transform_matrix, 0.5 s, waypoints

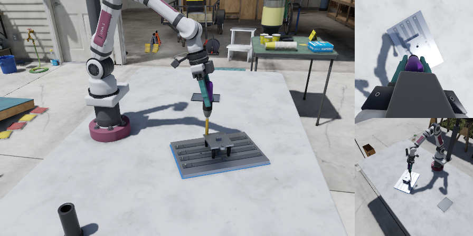R 424 -69 964, 27 -3 -96, -16 -99 -1, 33. Camera 501 -946 1355, -19 87 -46, 98 20 -3
matrix: 0.951 -0.159 0.266 0.424 -0.156 -0.987 -0.034 -0.069 0.268 -0.009 -0.963 0.964; gripper: 0.033

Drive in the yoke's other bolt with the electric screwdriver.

matrix: 0.952 -0.159 0.263 0.424 -0.153 -0.987 -0.043 -0.069 0.267 0.001 -0.964 0.958; gripper: 0.023
